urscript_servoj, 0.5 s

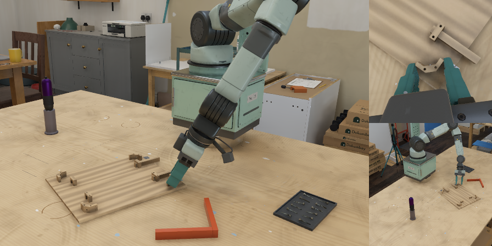R joints -64 66 -36 116 26 14 83, 379 98 31, 20 -42 -88, -90 -43 0, 40. Camera 1094 614 485, -78 -53 -33, -57 82 2
servoj([-1.1097, 1.1524, -0.6212, 2.0314, 0.4583, 0.2381, 1.4443])
rq_move(147)

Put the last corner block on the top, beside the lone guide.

servoj([-1.1066, 1.1582, -0.6169, 2.0280, 0.4601, 0.2344, 1.4445])
rq_move(165)
